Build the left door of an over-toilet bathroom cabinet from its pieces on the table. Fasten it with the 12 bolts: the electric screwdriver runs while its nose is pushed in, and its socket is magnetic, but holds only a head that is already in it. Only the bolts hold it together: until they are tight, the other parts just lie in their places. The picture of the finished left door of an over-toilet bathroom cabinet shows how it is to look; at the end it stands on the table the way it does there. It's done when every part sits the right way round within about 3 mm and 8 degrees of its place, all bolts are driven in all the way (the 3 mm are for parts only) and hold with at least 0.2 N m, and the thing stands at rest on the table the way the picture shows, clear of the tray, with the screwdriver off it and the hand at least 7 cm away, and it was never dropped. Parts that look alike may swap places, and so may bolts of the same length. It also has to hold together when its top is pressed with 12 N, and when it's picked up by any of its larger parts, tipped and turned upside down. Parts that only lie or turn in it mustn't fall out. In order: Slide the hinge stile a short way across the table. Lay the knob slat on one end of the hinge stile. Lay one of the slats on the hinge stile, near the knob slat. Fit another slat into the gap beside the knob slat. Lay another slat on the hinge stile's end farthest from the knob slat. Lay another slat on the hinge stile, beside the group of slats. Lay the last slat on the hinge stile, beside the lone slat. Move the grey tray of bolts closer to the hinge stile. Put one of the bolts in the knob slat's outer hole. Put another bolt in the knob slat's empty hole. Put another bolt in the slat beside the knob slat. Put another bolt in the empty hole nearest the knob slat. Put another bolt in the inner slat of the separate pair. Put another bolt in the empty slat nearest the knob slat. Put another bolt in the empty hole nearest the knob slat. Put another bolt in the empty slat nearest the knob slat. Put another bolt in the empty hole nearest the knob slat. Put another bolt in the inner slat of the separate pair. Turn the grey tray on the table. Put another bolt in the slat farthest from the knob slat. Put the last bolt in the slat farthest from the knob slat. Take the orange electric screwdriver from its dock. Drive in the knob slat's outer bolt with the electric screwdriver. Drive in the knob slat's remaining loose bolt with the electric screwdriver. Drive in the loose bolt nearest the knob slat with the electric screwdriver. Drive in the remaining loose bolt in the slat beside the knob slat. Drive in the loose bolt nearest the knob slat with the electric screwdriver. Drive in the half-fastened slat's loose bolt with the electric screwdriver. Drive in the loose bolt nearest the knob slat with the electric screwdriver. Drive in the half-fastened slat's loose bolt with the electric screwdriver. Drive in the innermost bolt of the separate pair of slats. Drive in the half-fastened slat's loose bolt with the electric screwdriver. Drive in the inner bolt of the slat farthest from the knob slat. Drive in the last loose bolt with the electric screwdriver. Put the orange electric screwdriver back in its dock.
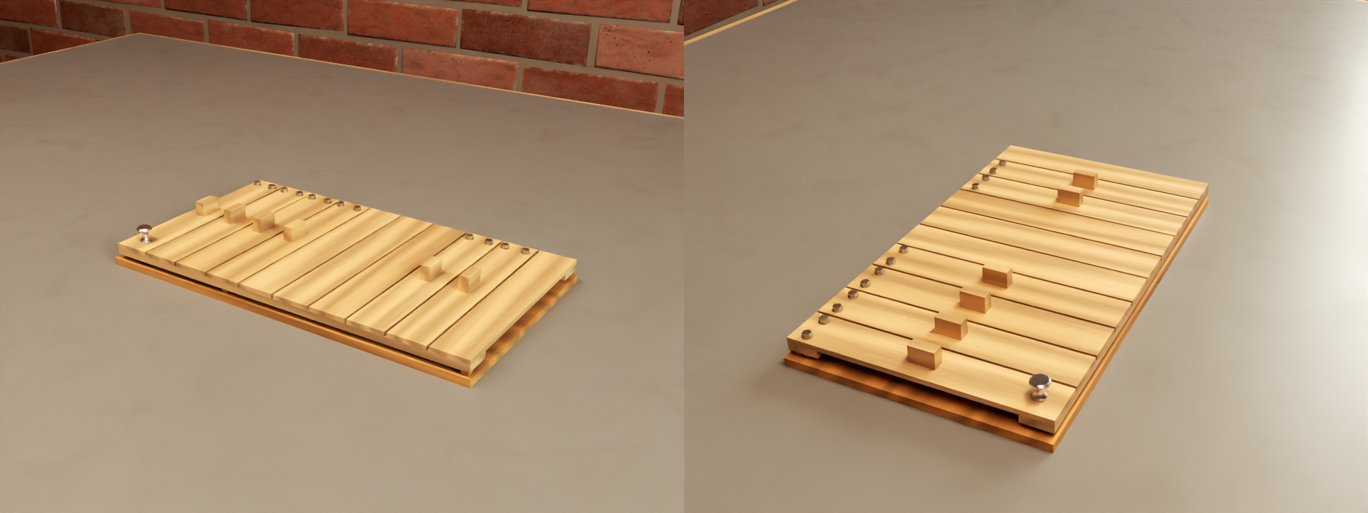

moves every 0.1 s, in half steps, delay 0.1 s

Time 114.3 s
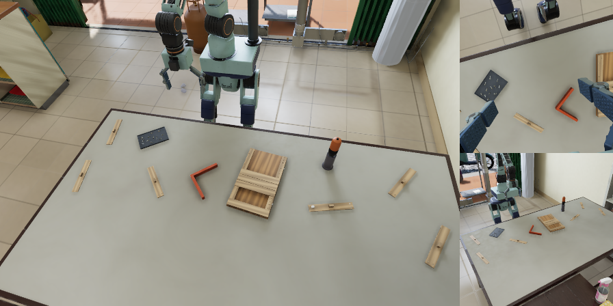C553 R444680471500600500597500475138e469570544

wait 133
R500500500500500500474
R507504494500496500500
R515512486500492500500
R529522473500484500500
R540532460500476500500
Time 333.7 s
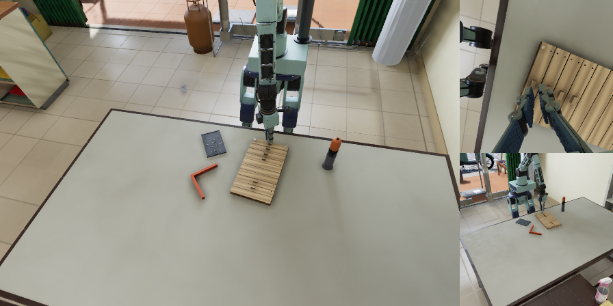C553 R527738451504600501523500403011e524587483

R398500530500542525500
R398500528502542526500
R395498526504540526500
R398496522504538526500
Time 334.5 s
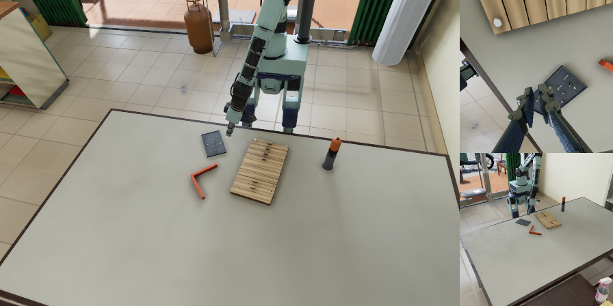C553 R482738462473596512462501407011e534592477

R404502518511538522500
R417502515512532518500e491558463
R435508513509526514500
R455510510507518511500
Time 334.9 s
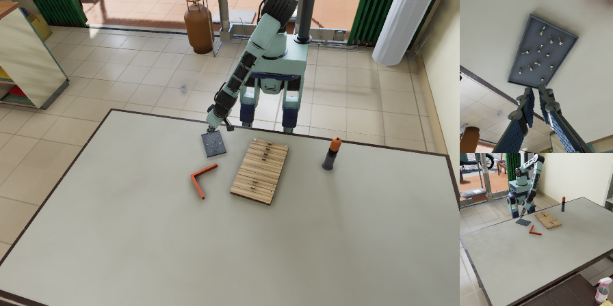C553 R460739466466590529437501422011e532604468

R477510505503510505500
R490508502
R496504501500500502500
R500502500
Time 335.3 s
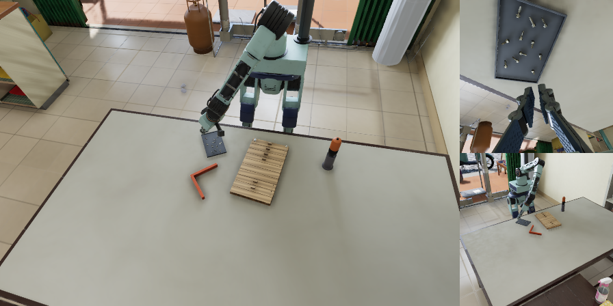C553 R454741467465587535430501428011e530611464

hold
hold
hold
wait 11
R500502498503500503500
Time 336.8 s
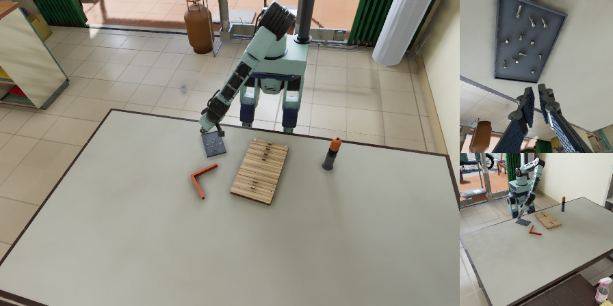C553 R454741467464587535430500428011e531611464

R501506498508500508500
R503514497516500515500
R503520497521500520500
R505524495525500527500
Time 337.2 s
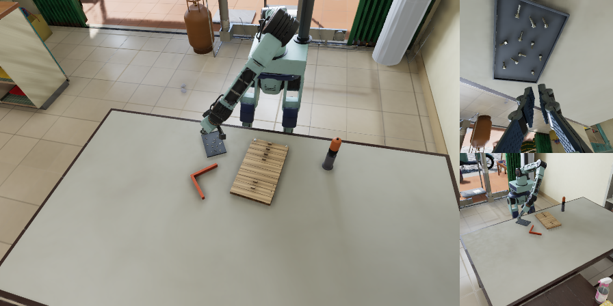C553 R454742467459582540430501428011e536618461

R505526495528500531500
R505526495525500529500
R503526495521500522500
R501522498513500513500
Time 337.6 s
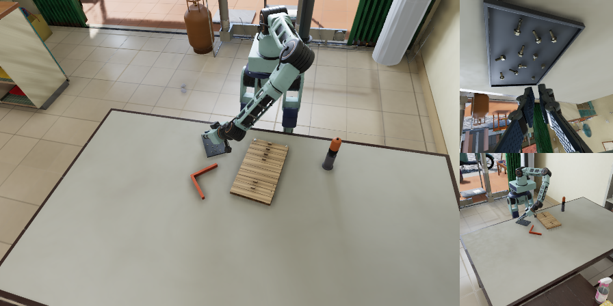C553 R455748466445563555430500429011e550641455

R500520500506498509500
R500512502503498503500
R500508502
hold
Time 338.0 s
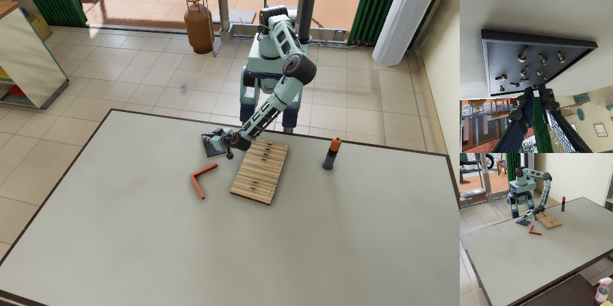C553 R455752466440554559430500428011e553652455

hold
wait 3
R500502500500500500494
R500502500500500500494
R500502500500500500495
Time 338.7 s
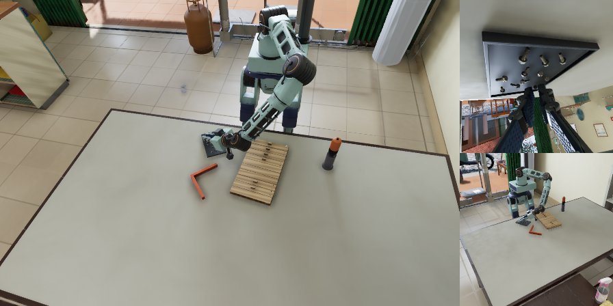C553 R455753466440554559430500428007e553652455

hold
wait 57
R500498500
R500490500
R502476500
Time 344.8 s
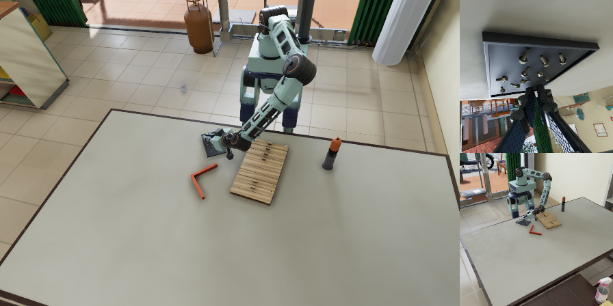C553 R455752466440554559430500428006e553652455

R503462497498500499500
R515456494497496495500
R531456491494488491500
R553464488489480486500
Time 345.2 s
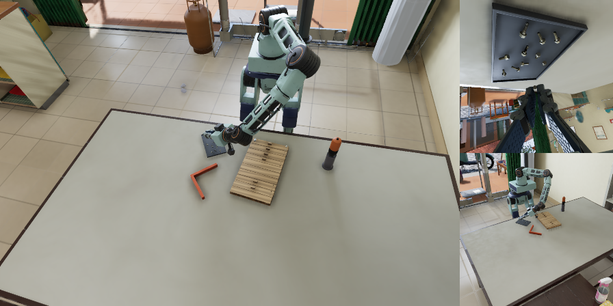C553 R457744465440557556432501426006e555644456

R573476485485472479500
R586484482483466473500e541388544
R594488482483464471500
R592492483485462469500
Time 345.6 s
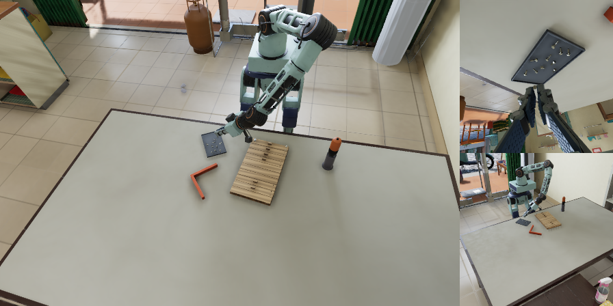C553 R474739461441573534451501413006e566623463

R592498481487462464500
R592498479489462463500
R595500474491462463500
R596500471495462462500
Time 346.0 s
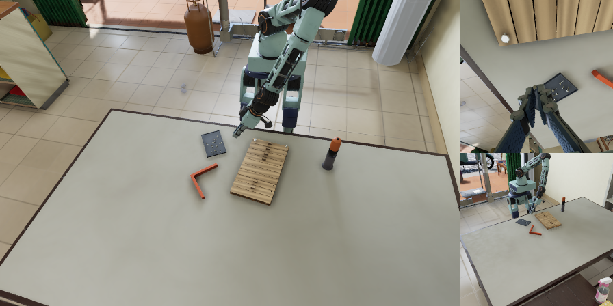C553 R498738457458590507483500401006e562597477

R594498470499460461500
R592498470501460461500
R593500468503462460500
R593502468507462459500e381486509
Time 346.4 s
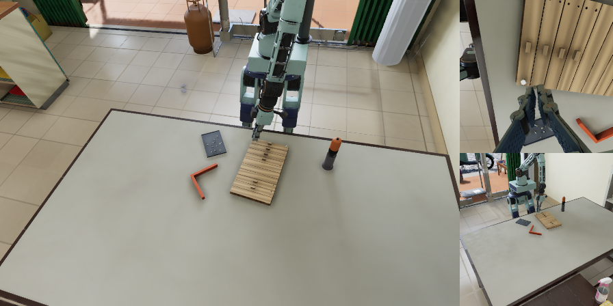C553 R519737450484599499514501401006e543586482

R593504468509460461500
R585506468510464463500
R576510472511468467500
R560516476511476475500
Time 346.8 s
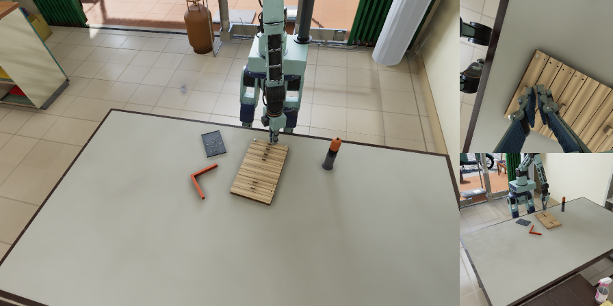C553 R536738445506600504538501408006e528588482

R541524480509484484500
R522526487506492488500
R507520494
R500512498500500498500
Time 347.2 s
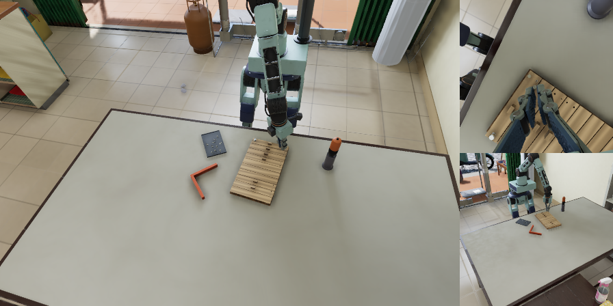C553 R544742441516598510549501413006e521596476

hold
hold
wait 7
R502500500
R504504501
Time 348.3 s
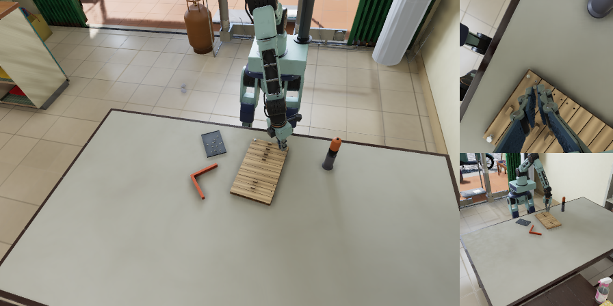C553 R544743441516598510548501412006e520597475

R507508504
R509510504
R509508504
R505508503
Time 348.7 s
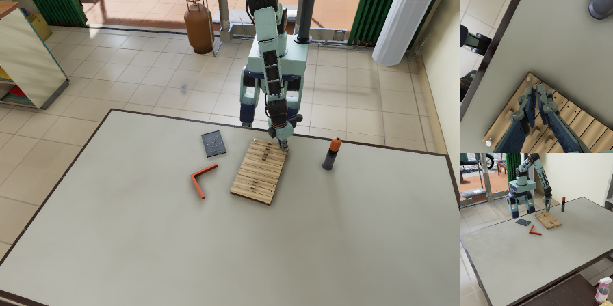C553 R546745442516598510548501412006e521598474

R502508500
R501510498
R502510500
hold
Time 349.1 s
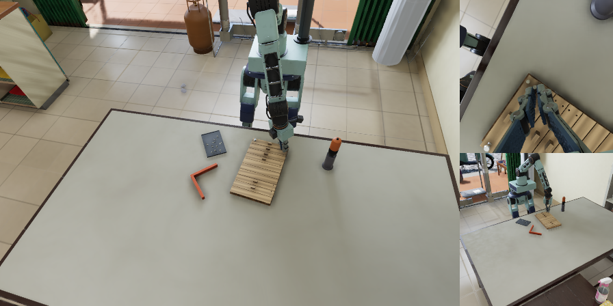C553 R546746442516598510548501412006e521599473

hold
hold
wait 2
R500500500500500500505
hold
